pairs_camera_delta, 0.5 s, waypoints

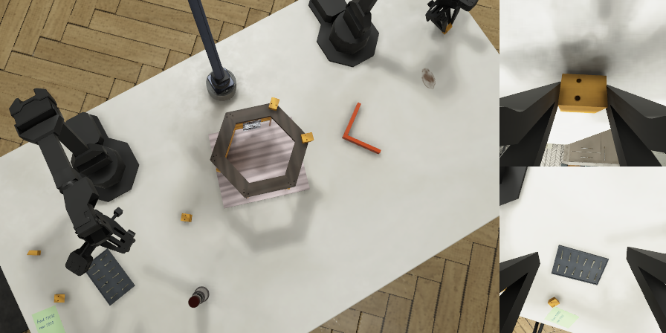R -348 171 1133, -1 21 98, 87 49 -10, 66. L 686 -485 1512, 42 59 69, 72 -68 14, 31. Camera 1414, 0 -19 -98

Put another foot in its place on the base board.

R: position x=+0 y=+0 z=+0 rotation rx=-0.1 ry=-0.1 rz=-0.1 | L: position x=+1 y=-5 z=-30 rotation rx=+0.6 ry=+0.7 rz=+0.7 grip=-4
